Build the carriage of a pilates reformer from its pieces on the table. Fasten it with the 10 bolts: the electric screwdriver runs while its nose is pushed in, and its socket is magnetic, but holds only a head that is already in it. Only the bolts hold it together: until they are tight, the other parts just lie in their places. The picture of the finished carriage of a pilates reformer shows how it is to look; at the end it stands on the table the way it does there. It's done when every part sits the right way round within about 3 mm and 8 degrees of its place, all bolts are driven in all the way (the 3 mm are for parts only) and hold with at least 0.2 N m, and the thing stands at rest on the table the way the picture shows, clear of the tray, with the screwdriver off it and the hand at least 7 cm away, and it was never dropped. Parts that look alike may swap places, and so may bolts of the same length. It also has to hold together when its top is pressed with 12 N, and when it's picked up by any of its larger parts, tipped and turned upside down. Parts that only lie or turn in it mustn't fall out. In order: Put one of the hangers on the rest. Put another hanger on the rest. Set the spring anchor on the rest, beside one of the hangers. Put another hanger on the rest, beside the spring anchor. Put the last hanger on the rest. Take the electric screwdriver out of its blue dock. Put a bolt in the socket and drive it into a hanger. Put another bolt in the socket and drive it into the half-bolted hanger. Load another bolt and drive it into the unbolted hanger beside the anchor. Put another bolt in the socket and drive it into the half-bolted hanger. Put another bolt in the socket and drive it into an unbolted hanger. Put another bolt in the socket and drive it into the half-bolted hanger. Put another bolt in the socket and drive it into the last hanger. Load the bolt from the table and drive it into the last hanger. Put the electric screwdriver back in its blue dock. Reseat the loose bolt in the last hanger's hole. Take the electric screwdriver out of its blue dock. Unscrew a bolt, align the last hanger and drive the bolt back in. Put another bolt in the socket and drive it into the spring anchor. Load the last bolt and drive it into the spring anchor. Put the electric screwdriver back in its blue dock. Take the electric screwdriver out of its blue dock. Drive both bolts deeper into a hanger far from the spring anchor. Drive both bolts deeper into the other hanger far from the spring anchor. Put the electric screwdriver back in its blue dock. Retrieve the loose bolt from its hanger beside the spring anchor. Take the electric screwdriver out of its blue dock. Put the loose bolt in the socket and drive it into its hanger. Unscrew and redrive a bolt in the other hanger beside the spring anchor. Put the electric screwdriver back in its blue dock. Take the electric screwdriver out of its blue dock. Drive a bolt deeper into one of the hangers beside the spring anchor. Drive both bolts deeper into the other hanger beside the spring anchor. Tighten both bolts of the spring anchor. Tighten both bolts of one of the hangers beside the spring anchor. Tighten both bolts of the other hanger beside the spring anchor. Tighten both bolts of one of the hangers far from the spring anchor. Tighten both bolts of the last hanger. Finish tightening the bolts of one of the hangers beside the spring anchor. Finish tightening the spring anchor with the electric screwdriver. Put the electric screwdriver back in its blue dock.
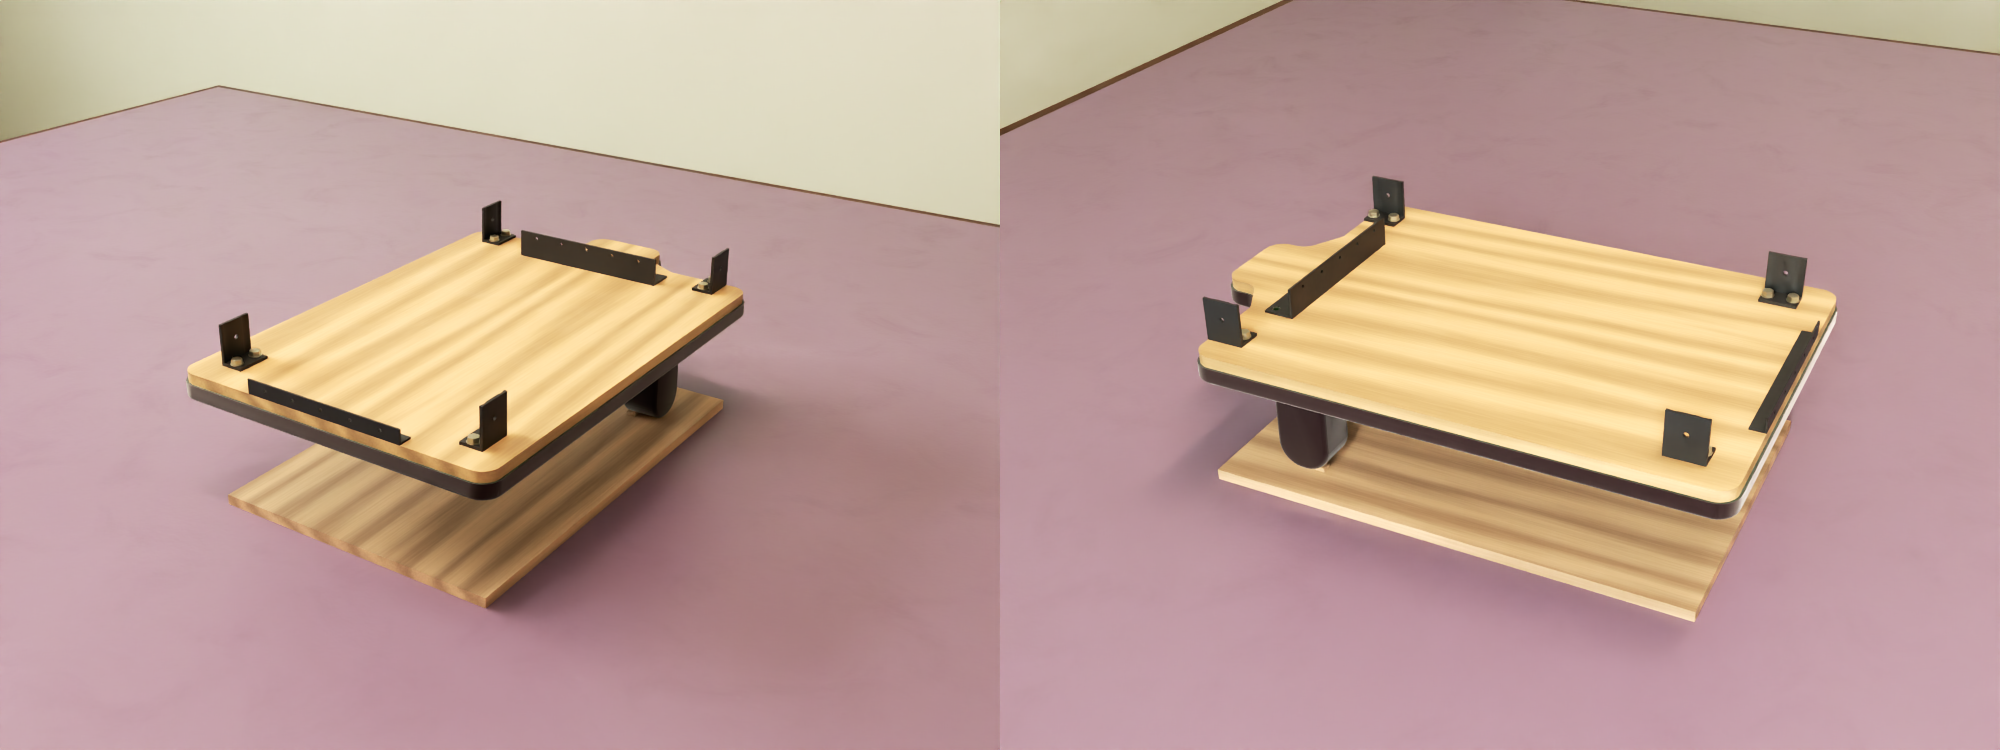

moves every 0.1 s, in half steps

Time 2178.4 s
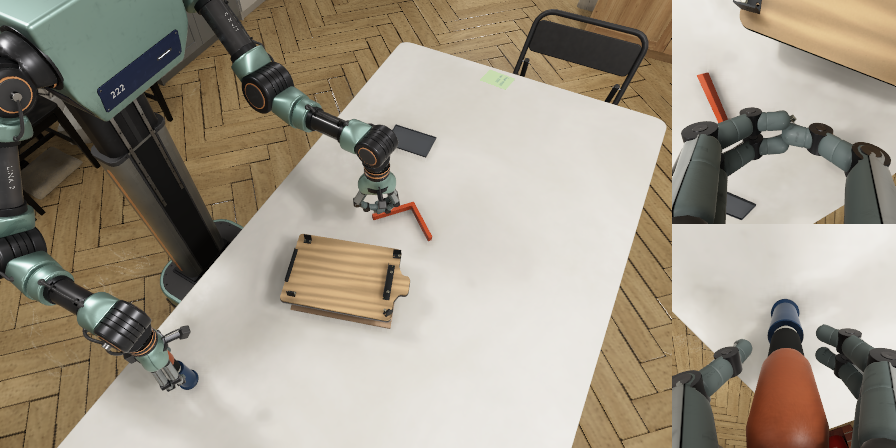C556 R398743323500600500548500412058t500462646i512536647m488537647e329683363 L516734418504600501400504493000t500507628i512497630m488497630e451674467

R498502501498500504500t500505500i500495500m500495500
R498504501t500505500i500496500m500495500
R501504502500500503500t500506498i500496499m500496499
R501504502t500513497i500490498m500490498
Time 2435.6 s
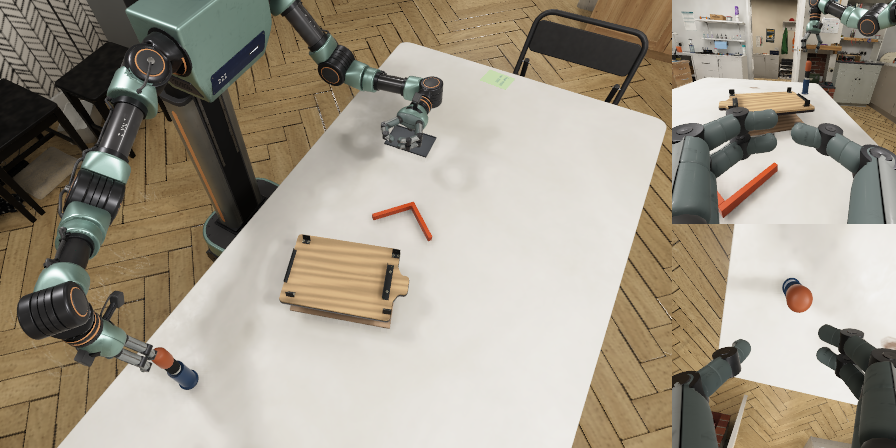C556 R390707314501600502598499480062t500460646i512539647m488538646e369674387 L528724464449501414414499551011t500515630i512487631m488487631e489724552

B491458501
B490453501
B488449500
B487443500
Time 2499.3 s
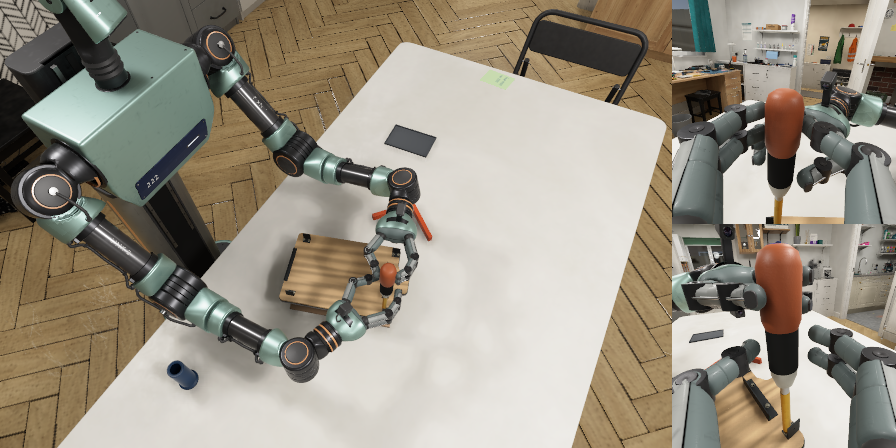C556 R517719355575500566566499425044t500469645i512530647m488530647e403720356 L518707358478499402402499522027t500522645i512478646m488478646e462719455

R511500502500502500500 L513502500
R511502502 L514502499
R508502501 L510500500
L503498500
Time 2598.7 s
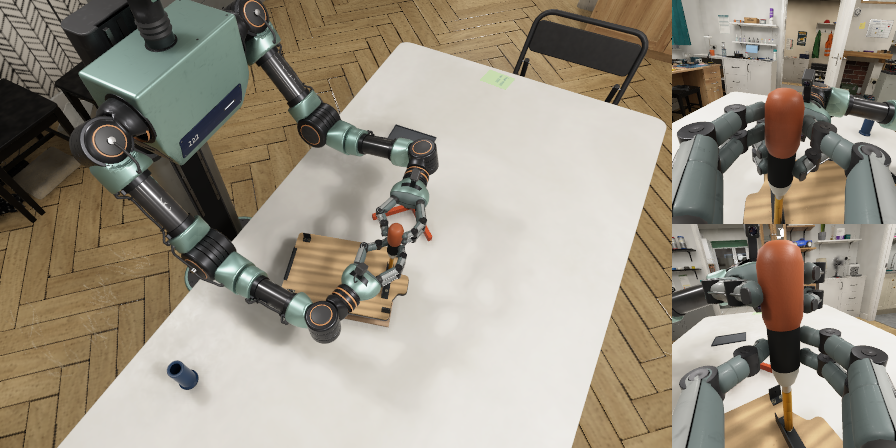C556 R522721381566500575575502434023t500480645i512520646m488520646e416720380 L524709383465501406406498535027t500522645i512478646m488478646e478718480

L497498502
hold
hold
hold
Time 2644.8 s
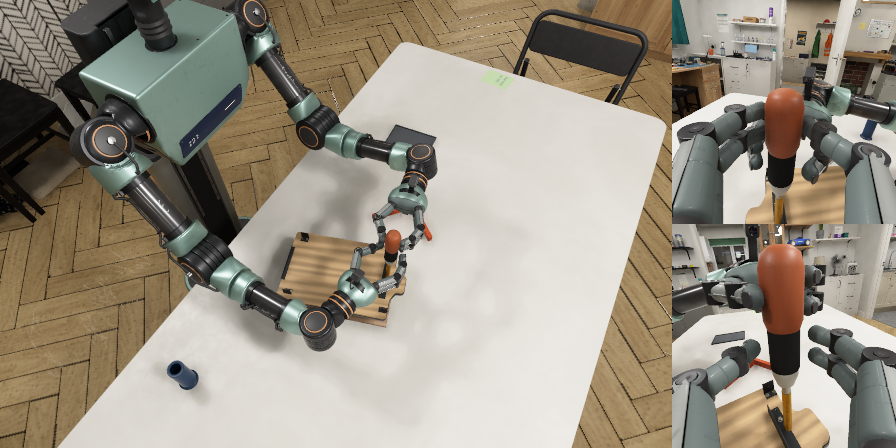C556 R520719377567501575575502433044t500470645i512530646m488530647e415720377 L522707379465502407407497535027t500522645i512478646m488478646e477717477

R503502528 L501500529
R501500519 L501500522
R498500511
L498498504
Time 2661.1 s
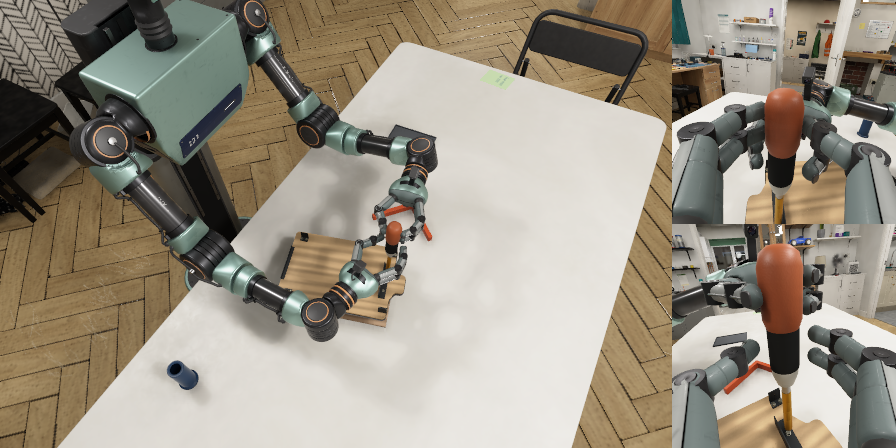C556 R521719381566501575575503434044t500469645i512529646m488530646e415721380 L523707383465502406406497535027t500522645i512478646m488478646e477719480

R494498489500500497500 L494496489
R493498480 L493498480
R491498472 L490500473
R489498468 L489500468
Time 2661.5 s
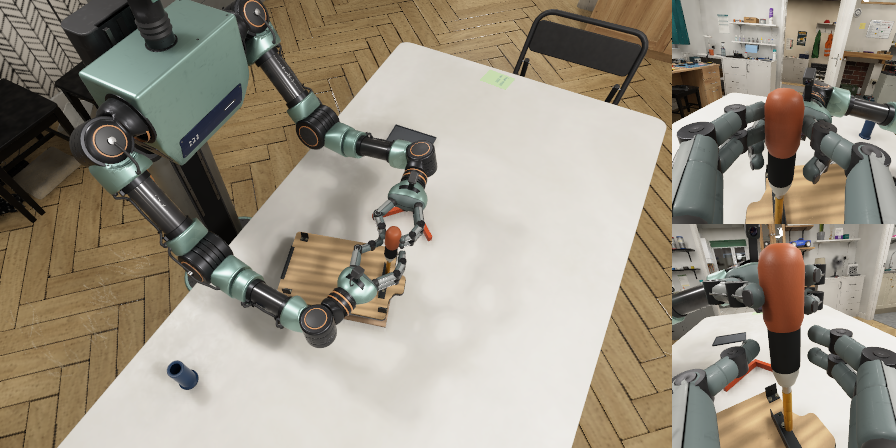C556 R520719377566500575575502434044t500469645i512529646m488530646e414720377 L522707379465501406406497535027t500522645i512478646m488478646e477717477

R489498468 L489498468
R490498470 L490496470
R491496472 L490496473
R492496476 L492498476
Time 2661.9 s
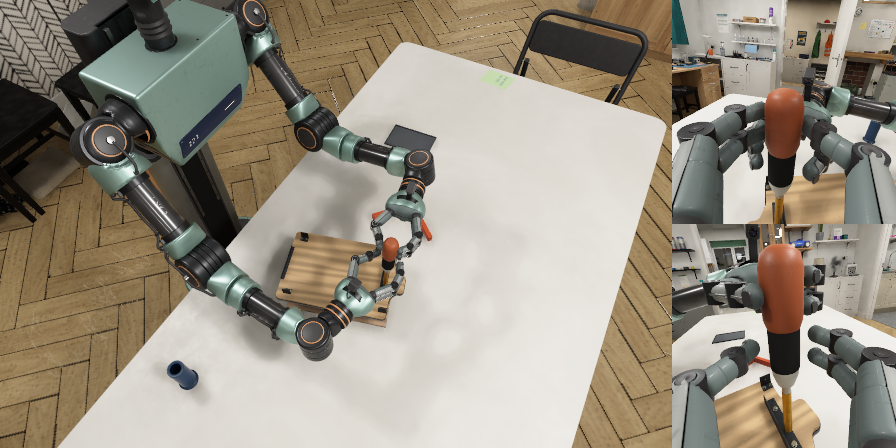C556 R518719370566500575575502434044t500469645i512529646m488530646e414717373 L520707372465502406406497535027t500522645i512478646m488478646e476715473

R491498482 L493498480
R494500492 L494498489
R496500498
R497502502 L497500502
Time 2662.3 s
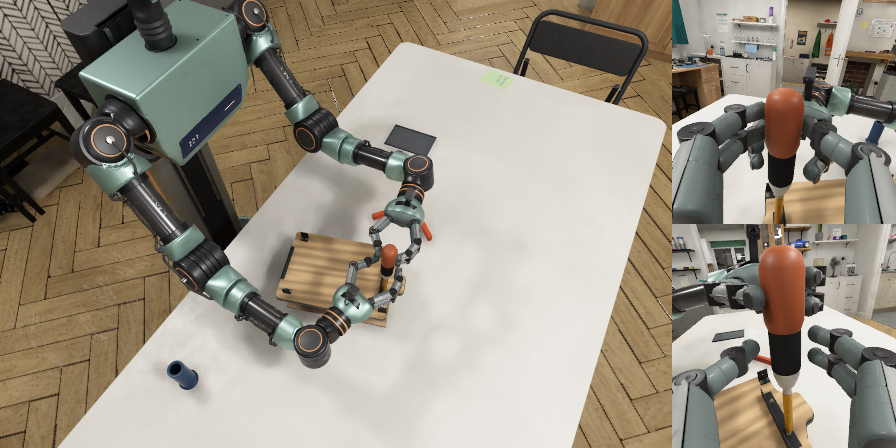C556 R517719367566500575575502434044t500469645i512529646m488530646e414716371 L520708369465502406406497535027t500522645i512478646m488478646e476714471

R497502502 L498500504
R498504504 L498502504
R500504503t500504500i500495500m500495500 L498502504
R498504504 L498504504
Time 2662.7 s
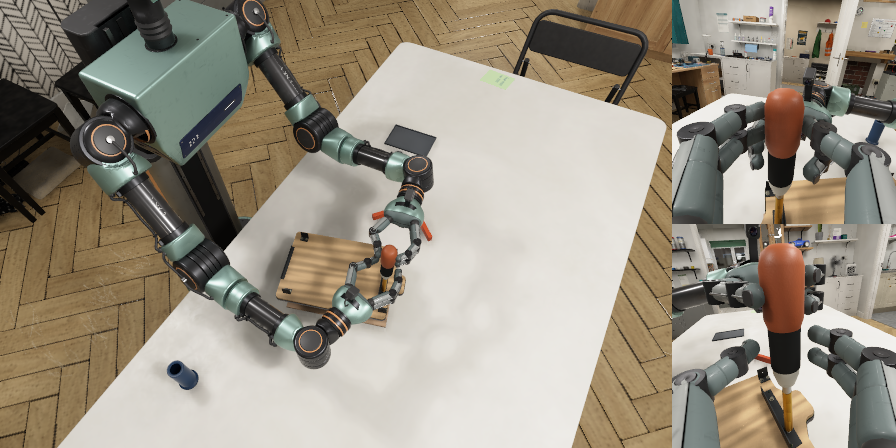C556 R517721368566500575575502434043t500469645i512529646m488529646e414716371 L519709369465502406406497535027t500522645i512478646m488478646e476714471

R498502504
Rt500504500i500495500m500495500
Ri500496500m500495500 L498498501
Rt500504500i500496500
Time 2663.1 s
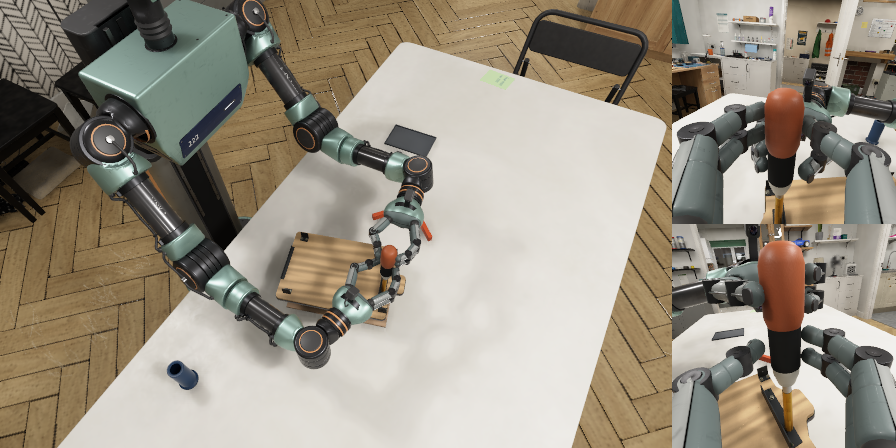C556 R517721368566500575575502434032t500474645i512523646m488523646e414717371 L520709370465502406406497535027t500522645i512478646m488478646e476714471

Rt500504500i500500501m500495500
Rt500504501i500501500m500501500
Rt500504501m500501500
Rt500504501
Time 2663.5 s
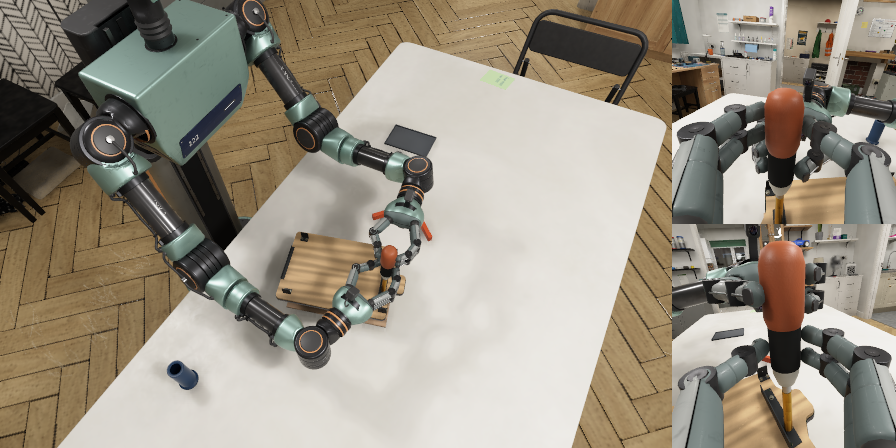C556 R517721368566500575575502434028t500478646i512523647m488523647e414716371 L520709369465502406406497535027t500522645i512478646m488478646e476714471

Rt500506497i500493498m500492498
Rt500518492i500482495m500481494
Rt500529484i500473490m500472489
Rt500531483i500474489m500472488
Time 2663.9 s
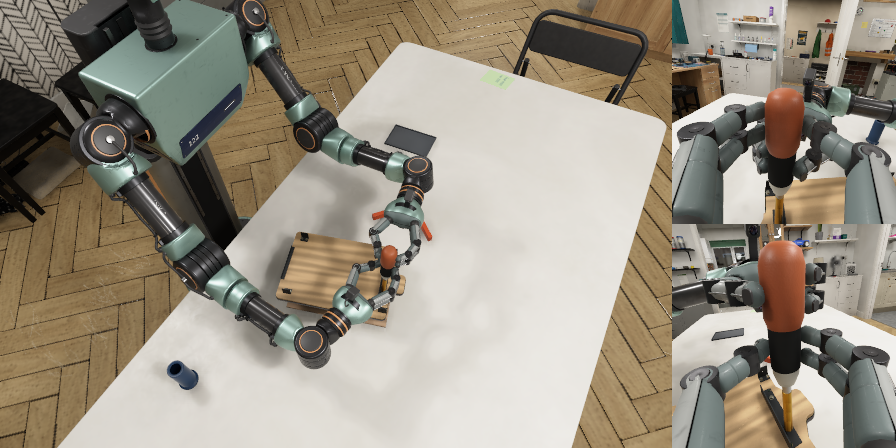C556 R517721368567500575575502433023t500480645i512521646m488521646e414716371 L520709369465502406406497535027t500522645i512478646m488478646e476714471

Rt500532482i500474489
hold
Rt500531483
Rm500472488
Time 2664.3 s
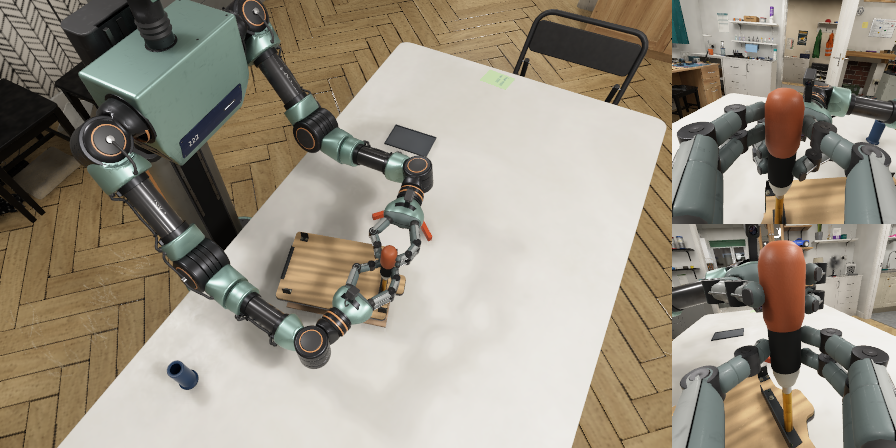C556 R517721368567500575575502433023t500481644i512521646m488520646e414717371 L520709369465502406406497535027t500522645i512478646m488478646e476714471

hold
hold
hold
L498496504
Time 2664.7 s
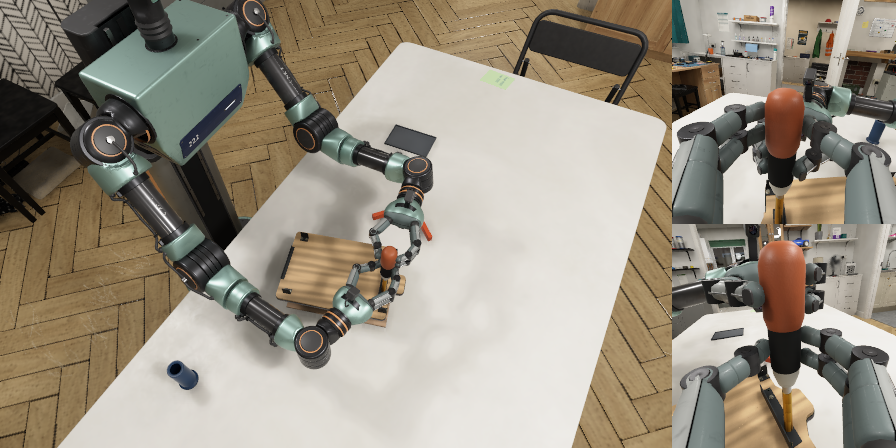C556 R518722368567501575575502433023t500481645i512521646m488520646e414717371 L520709369465502406406497535027t500522645i512478646m488478646e476714471

hold
hold
hold
hold
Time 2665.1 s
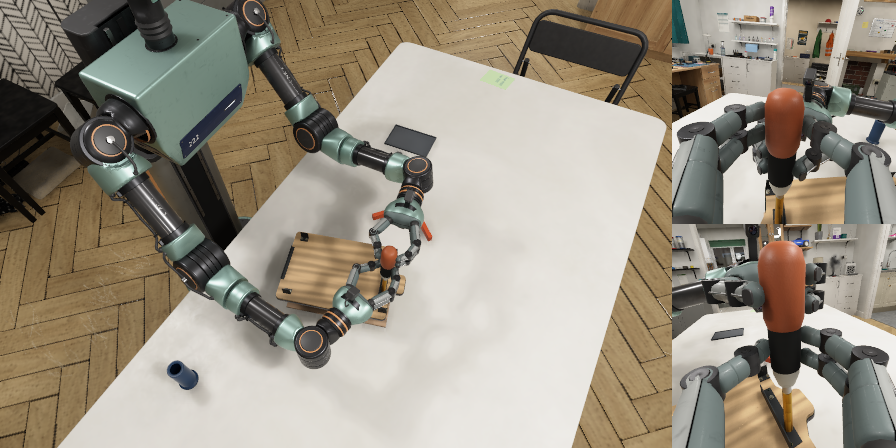C556 R517722368567501575575502433023t500481645i512521646m488520646e414717371 L520709369465502406406497535027t500522645i512478646m488478646e476714471

hold
hold
hold
hold
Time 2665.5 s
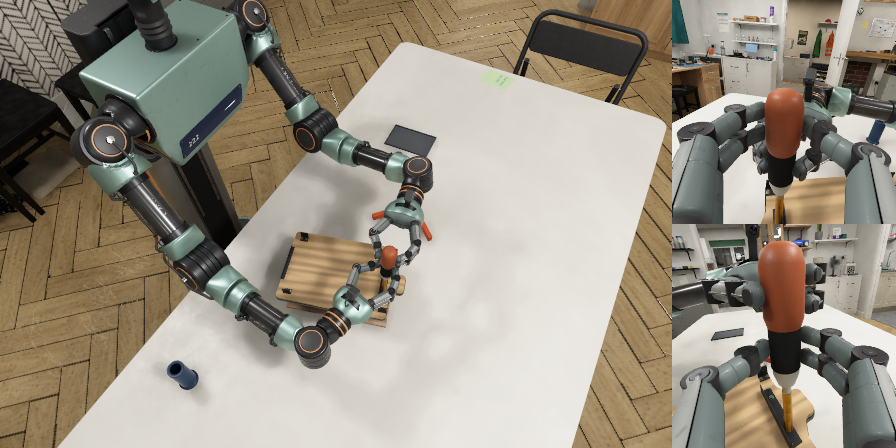C556 R517722368567501575575502433023t500481645i512521646m488520646e414717371 L520709369465502406406497535027t500522645i512478646m488478646e476714471

hold
hold
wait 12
Lt500467483
hold
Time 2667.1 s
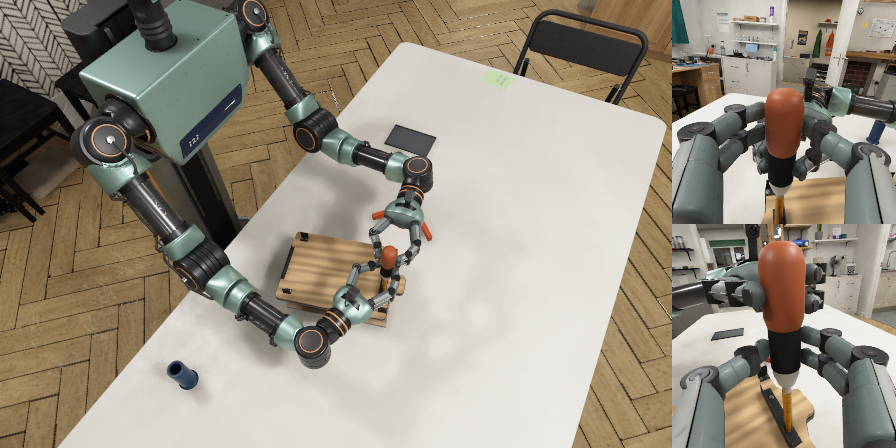C556 R518722368567501575575502433023t500481645i512521646m488520646e414717371 L520709369465502406406497535027t500522645i512478646m488478646e476714471

hold
hold
hold
hold
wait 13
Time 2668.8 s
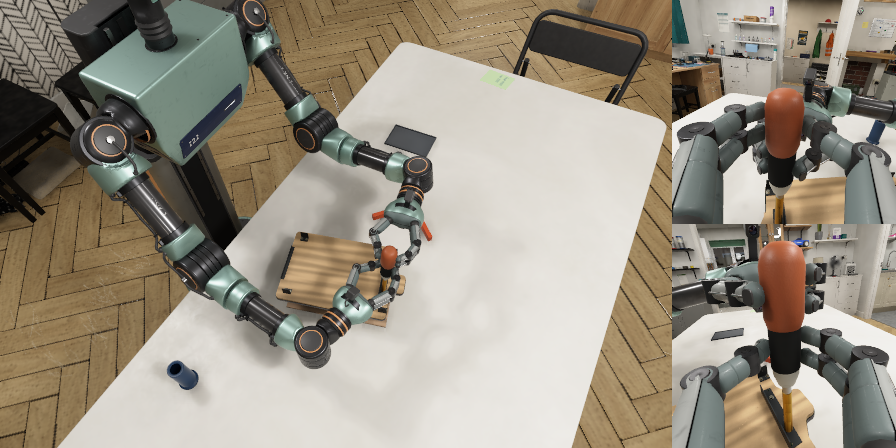C556 R518722368567501575575502433023t500481645i512521646m488520646e414717371 L520709369465502406406497535027t500522645i512478646m488478646e476714471

hold
hold
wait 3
R497498502 L498500504
R497502502 L498504504
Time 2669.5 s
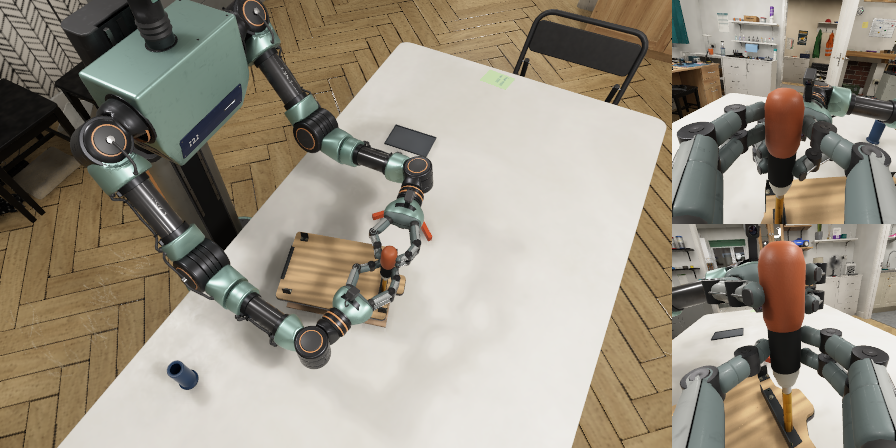C556 R517722368567500575575502433023t500481645i512521646m488520646e414717371 L520709369465501406406497535027t500522645i512478646m488478646e476714471

R497506502 L497508502
R497510502 L498512501
L498512501
R498506501
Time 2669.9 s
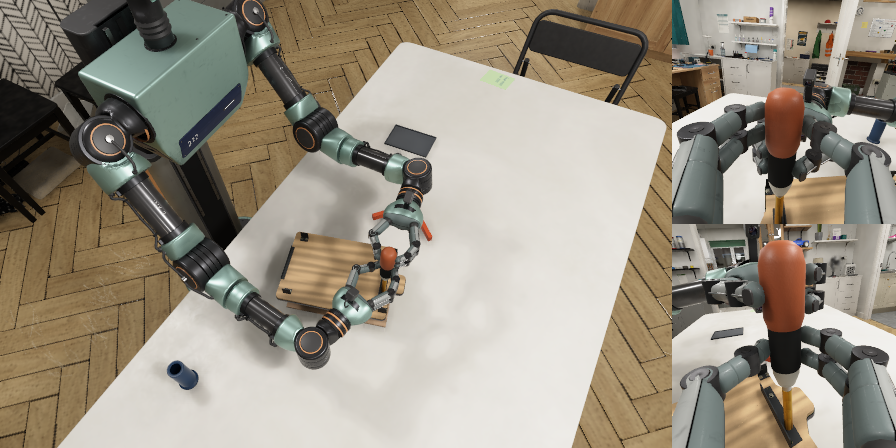C556 R517723368567500575574502433023t500481644i512521646m488520646e414716371 L519711369465501406406497535027t500522645i512478646m488478646e476714471

hold
hold
hold
Ri500473489
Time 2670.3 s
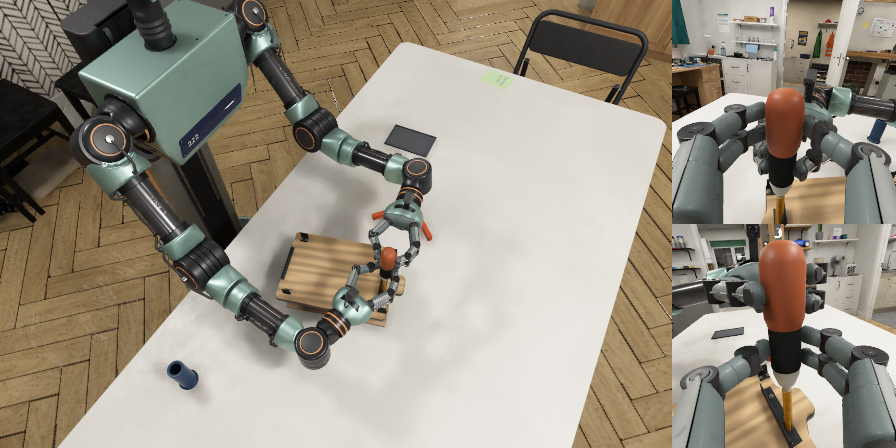C556 R517723368566500575575502434022t500481644i512521646m488521646e414716371 L519711369465501406406497535027t500523645i512478646m488478645e476714471

R498496501t500530484 L500500503500502500500
R500490503 L498494504m500524491
R498488501 L498492504
R498488501 L497492502
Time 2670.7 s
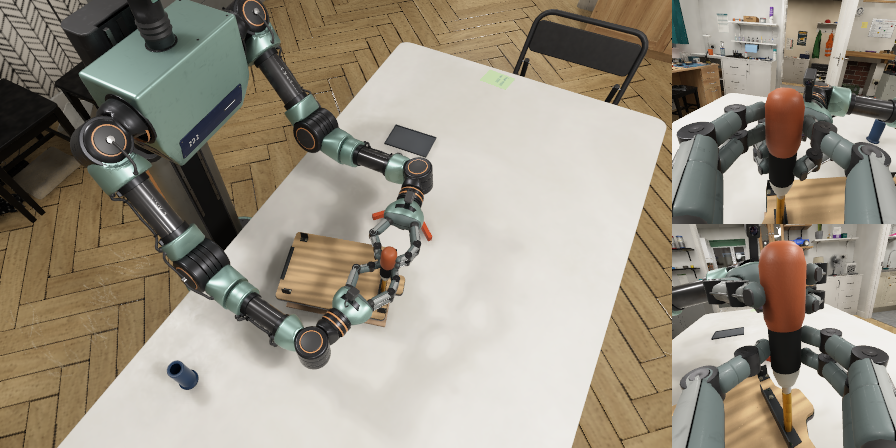C556 R517723368567501575575502433023t500481644i512521646m488520646e414717371 L520710369465501406406497535027t500523645i512478646m488478646e476714471

R498490501 L497492502
hold
hold
hold
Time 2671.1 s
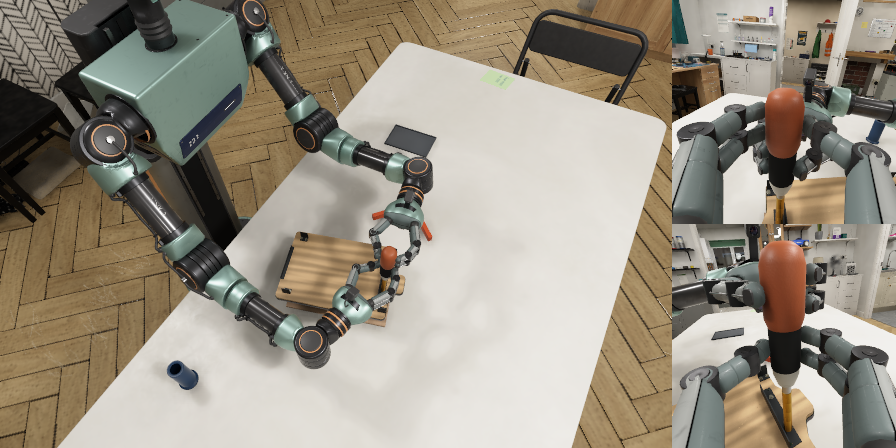C556 R517722368567501575575502433023t500481644i512521646m488520646e414717371 L520710369465501406406497535027t500522645i512478646m488478646e476714471

hold
hold
hold
hold
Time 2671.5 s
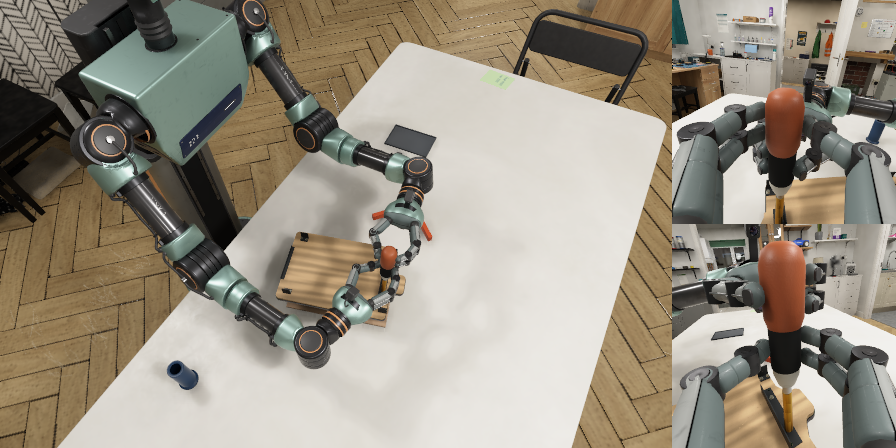C556 R517722368567500575575502433023t500481644i512521646m488520646e414717371 L520710369465501406406497535027t500522645i512478646m488478646e476714471

R498496501500496500500t500518493i500485495m500484495 L497498502500498500500
R500496500500490500500t500502500i500498500m500498500 L497498502500492500500
R501494502500488500500t500499500i500501500m500501500 L497496502500488500500
R500492503500492500500t500498500i500503500m500503500
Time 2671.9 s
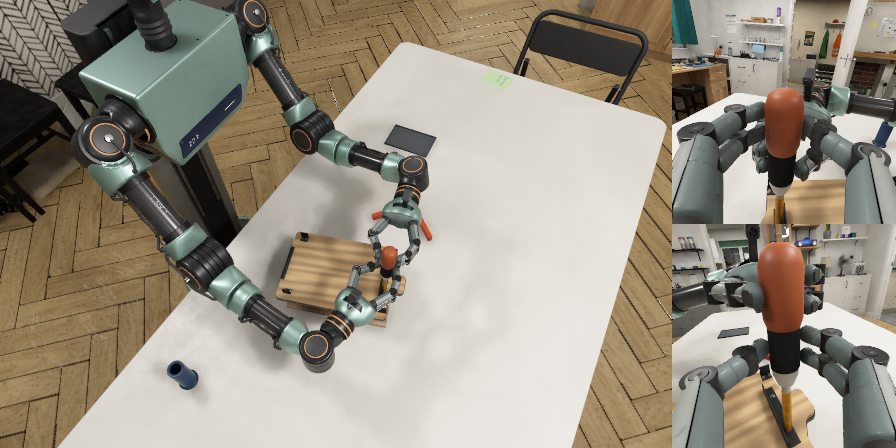C556 R518722367562500578578502438027t500478645i512522647m488522647e417713369 L520710369470502405405497530027t500522645i512478646m488478646e473716472

Rt500498499i500504500m500504500 L497494502
Rt500494500i500507500m500507500
Rt500491500m500507500 L498492504m500525490
R497496502
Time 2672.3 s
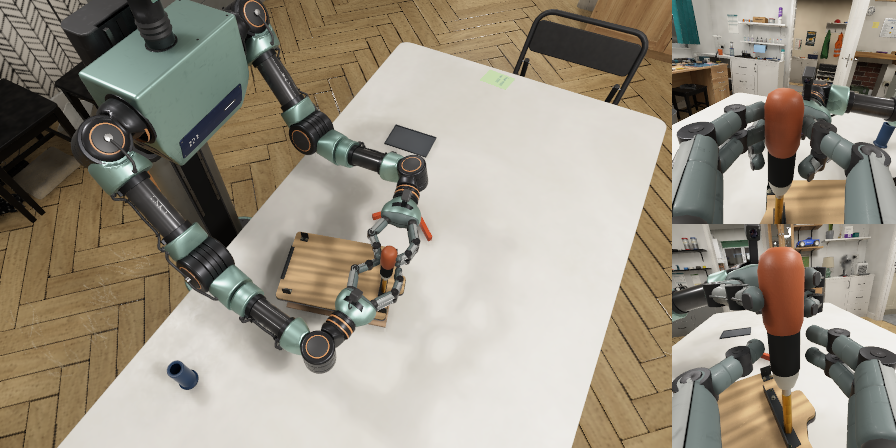C556 R518721368562500579579502438040t500472645i512529647m488529647e418713369 L520709370470502405405497530027t500522645i512478646m488478646e473717472

R497494502 L498490501
hold
R497494502 L497488502
R497492502
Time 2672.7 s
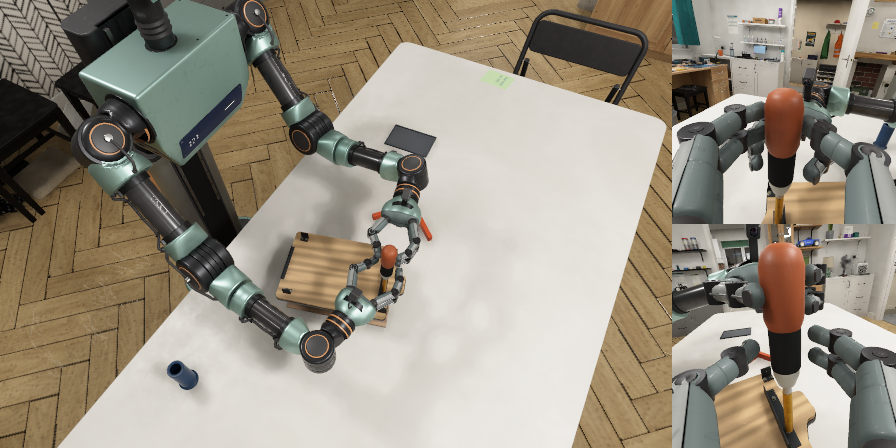C556 R517720368562500579579502438044t500469645i512530647m488530647e418713369 L519708369470501405405497530027t500522645i512478646m488478646e473717472

R498492504 L498494504
R498492504500504500500 L500492503500504500500
R497492502500508500500 L500490503500508500500
R497492502500508500500 L500490503500510500500
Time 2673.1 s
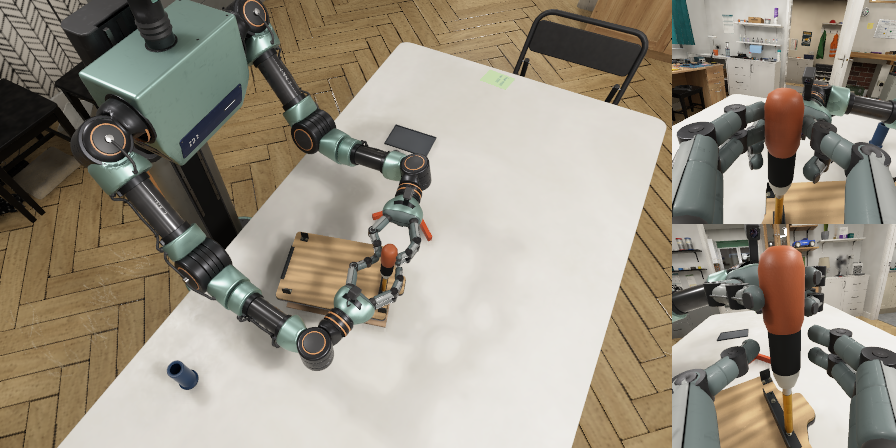C556 R517719368565501576576502435044t500469645i512530647m488530647e416714370 L520707370467501406406497533027t500522645i512478646m488478646e474715472

R497494502499508498500 L498492501
L498494501
hold
L498496504
hold
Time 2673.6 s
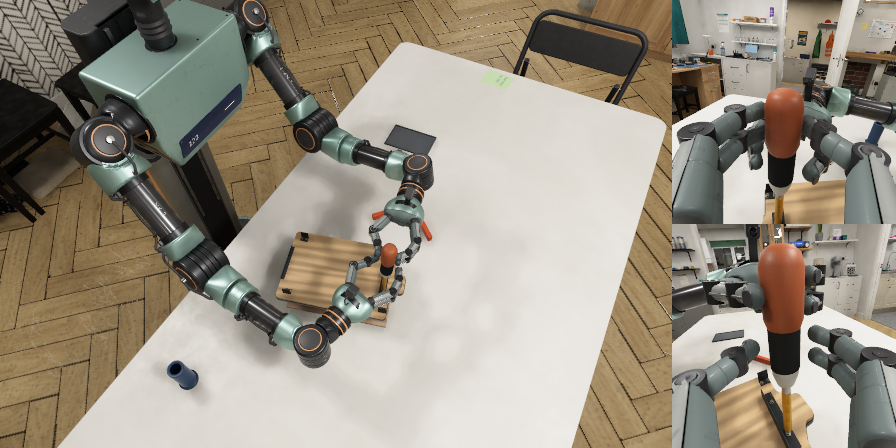C556 R517719368567500575575502433044t500469645i512530647m488530647e414716371 L520707369465502406406497535027t500522645i512478646m488478646e476714471

hold
hold
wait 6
L497496502499502498500
hold
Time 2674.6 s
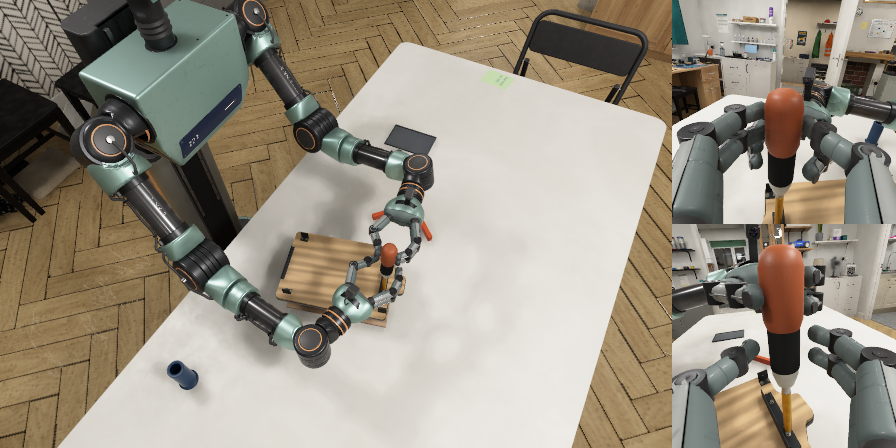C556 R517719368566500575575502434044t500469645i512530647m488530647e414716371 L519707370464501407407497536027t500522645i512478646m488478646e476714471

hold
hold
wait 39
R499496508 L500496507
R501496514 L501496514
